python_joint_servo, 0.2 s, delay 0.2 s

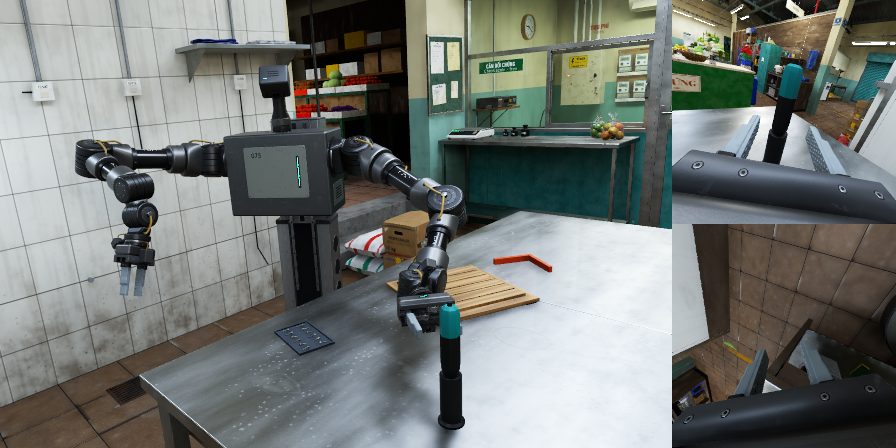R joints 103 40 -115 115 -64 -22 72, 564 -272 110, 43 0 -90, -90 0 -43, 45. L joints 61 53 -96 70 38 -36 -98, 749 559 144, 94 34 0, 34 -94 0, 64. Torso joints 666. Base. Camera 1625 639 588, -93 -28 -25, -27 96 -7
right.servo_j([1.803, 0.700, -2.004, 2.010, -1.113, -0.379, 1.260])
right.gripper.move(0.045)
left.servo_j([1.071, 0.930, -1.678, 1.230, 0.665, -0.629, -1.713])
left.gripper.move(0.064)
torso.move(0.666)
base.move(0.000, 0.000, 0.000)

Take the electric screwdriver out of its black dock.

left.servo_j([1.093, 0.821, -1.636, 0.968, 0.550, -0.499, -1.615])
left.gripper.move(0.057)
